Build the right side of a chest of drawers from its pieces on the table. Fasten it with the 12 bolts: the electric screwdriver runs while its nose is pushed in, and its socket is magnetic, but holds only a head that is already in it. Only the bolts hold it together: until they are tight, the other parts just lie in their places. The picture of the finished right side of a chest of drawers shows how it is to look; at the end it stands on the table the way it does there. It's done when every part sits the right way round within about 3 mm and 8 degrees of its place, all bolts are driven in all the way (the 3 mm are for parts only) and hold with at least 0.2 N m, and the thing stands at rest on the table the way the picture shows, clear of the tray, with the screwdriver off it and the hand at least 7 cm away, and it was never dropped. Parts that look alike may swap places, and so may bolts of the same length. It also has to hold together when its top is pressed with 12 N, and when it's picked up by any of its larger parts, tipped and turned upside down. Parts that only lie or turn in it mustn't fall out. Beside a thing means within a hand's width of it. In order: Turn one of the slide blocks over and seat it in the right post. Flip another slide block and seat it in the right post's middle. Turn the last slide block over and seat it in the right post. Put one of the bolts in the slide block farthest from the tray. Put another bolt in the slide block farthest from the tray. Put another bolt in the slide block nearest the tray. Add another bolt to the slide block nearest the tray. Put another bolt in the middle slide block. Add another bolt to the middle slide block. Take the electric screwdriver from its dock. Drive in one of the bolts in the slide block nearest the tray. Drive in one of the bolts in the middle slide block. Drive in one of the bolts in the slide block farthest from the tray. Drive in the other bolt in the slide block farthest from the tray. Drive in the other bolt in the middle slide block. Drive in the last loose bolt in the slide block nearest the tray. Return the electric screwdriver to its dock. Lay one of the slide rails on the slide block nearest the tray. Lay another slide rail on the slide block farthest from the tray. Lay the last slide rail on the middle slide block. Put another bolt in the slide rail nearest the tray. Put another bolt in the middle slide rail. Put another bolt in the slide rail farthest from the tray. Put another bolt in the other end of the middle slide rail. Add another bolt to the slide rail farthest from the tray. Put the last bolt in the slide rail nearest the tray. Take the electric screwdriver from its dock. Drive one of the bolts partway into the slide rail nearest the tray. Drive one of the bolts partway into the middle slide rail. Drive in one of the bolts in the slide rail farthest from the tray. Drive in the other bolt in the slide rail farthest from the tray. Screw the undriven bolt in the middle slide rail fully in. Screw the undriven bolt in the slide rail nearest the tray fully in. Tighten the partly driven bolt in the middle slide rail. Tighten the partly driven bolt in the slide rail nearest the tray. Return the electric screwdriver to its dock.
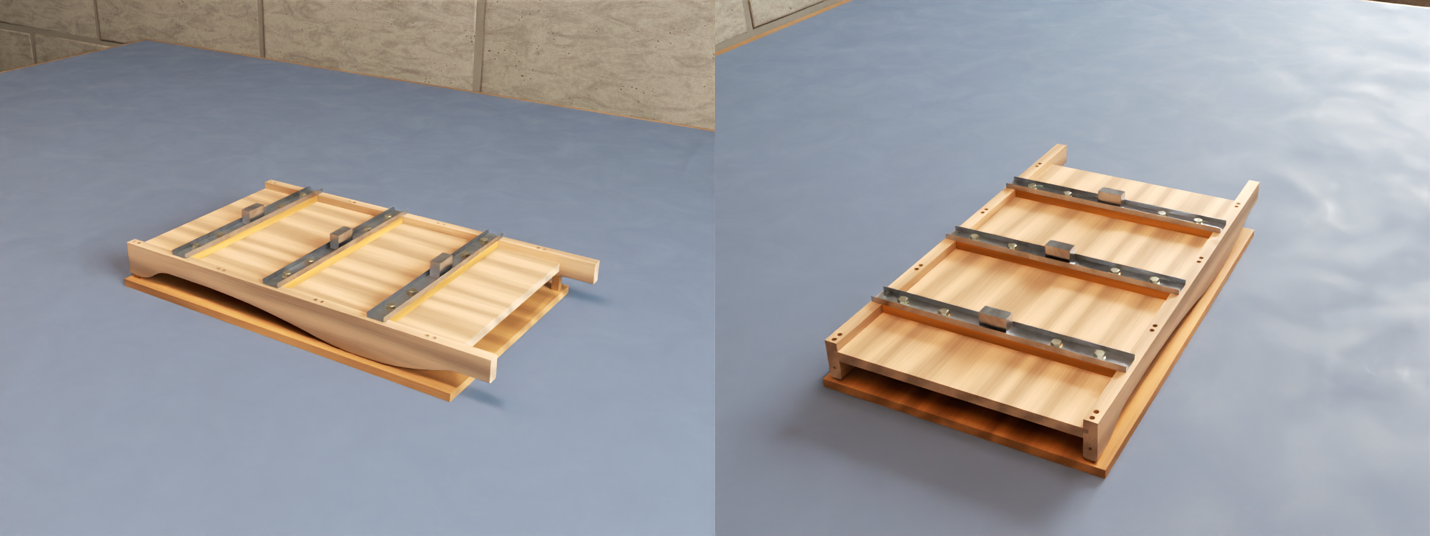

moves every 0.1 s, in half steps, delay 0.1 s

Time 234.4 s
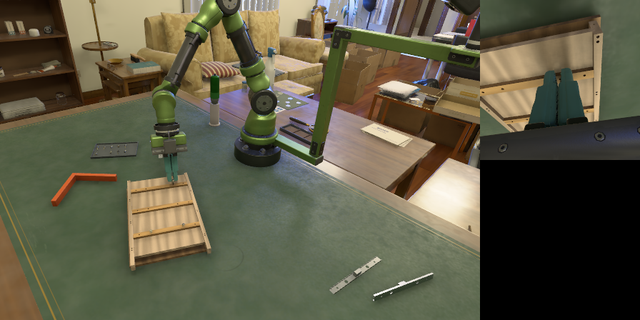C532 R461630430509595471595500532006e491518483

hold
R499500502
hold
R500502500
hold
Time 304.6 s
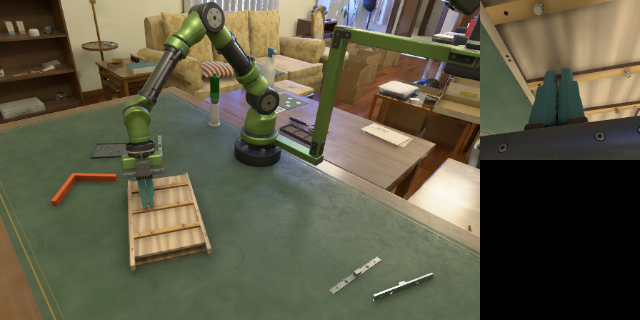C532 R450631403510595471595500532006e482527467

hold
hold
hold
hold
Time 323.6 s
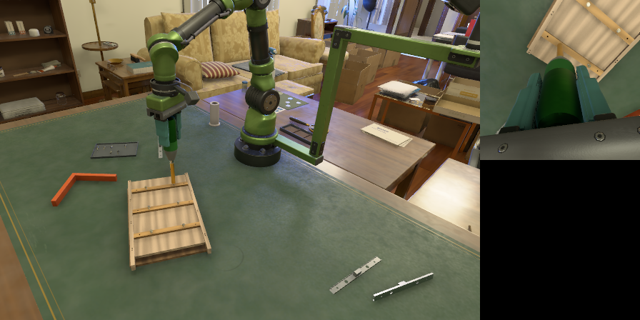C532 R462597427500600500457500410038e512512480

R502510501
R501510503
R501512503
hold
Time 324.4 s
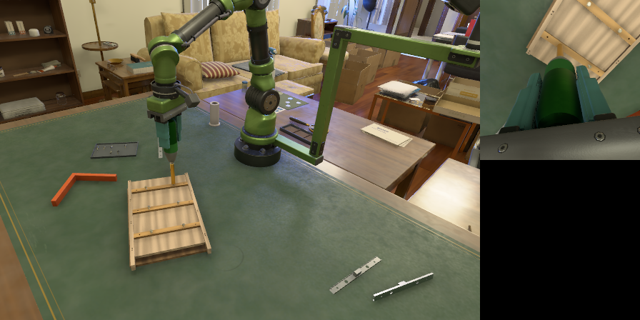C532 R462598427500600500457500410038e512512479

hold
R502510504
hold
hold
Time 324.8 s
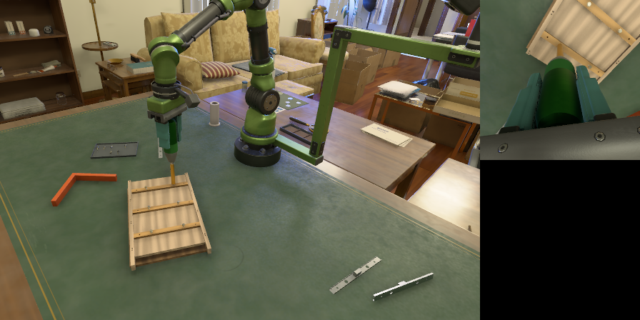C532 R462599428500600500457500410038e512512480

hold
hold
hold
hold
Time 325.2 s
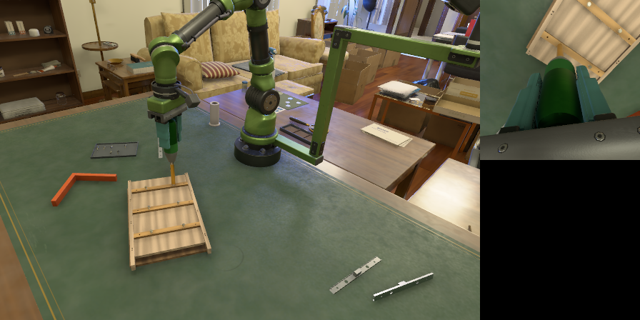C532 R462599428500600500457500410038e512512480

hold
hold
hold
hold
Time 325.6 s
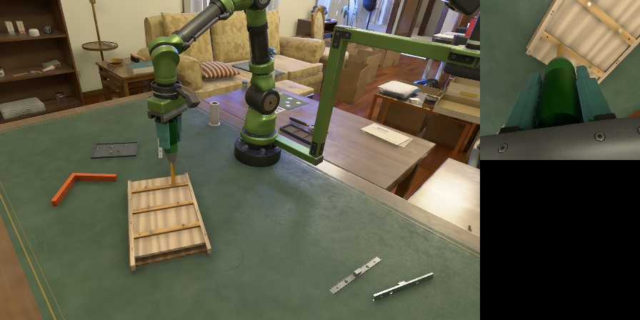C532 R462599428500600500457500410038e512512480

hold
hold
hold
R502508501
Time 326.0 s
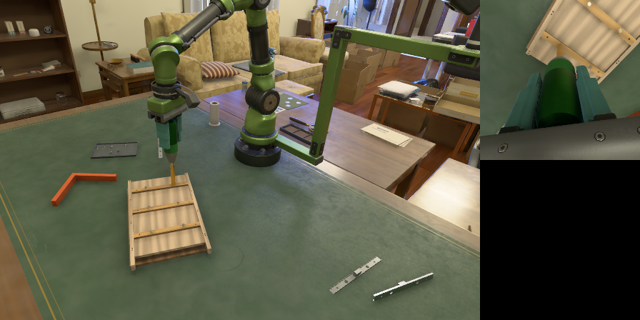C532 R462599428500600500457500410038e512512480

R502510501
hold
hold
R501510503
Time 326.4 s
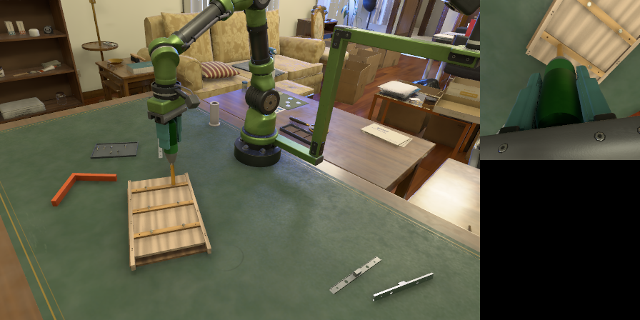C532 R462599427500600500457500410038e512512479

hold
R501510503
hold
hold
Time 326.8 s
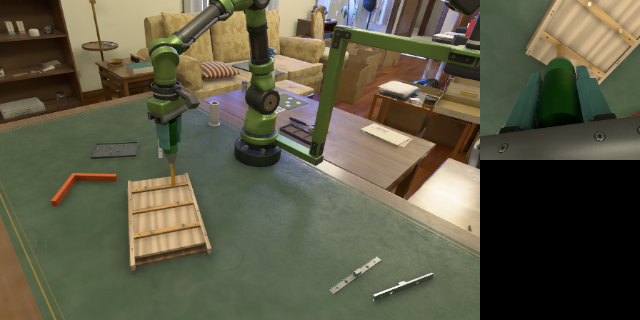C532 R462599428500600500457500410038e511512479

hold
hold
hold
hold
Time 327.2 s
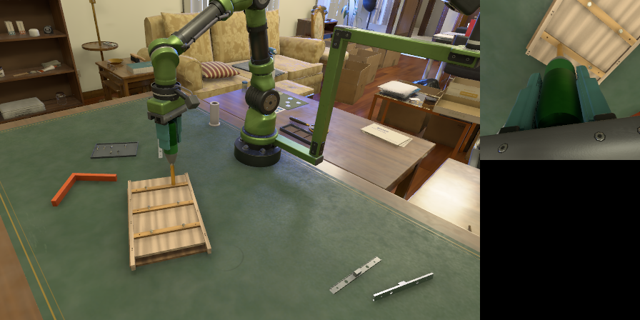C532 R462599428500600500457500410038e511512479

hold
hold
hold
hold
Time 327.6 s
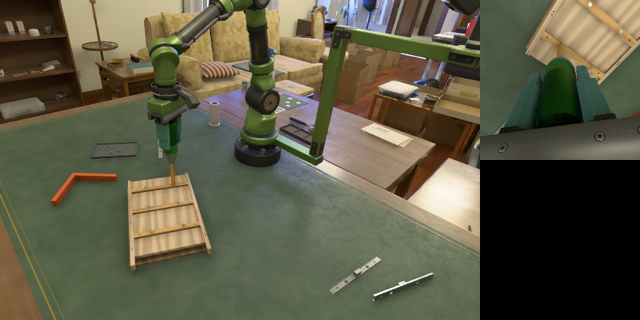C532 R462599428500600500457500410038e511512479

hold
hold
hold
hold
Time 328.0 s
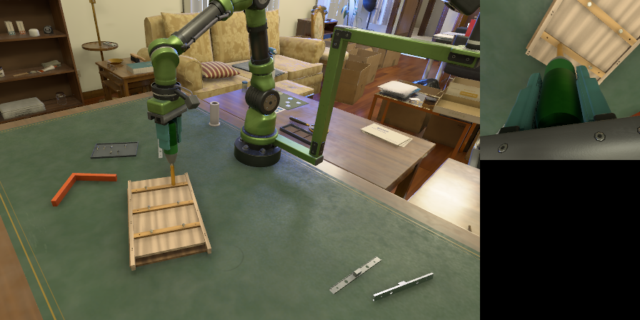C532 R462599428500600500457500410038e511512479

hold
hold
hold
hold
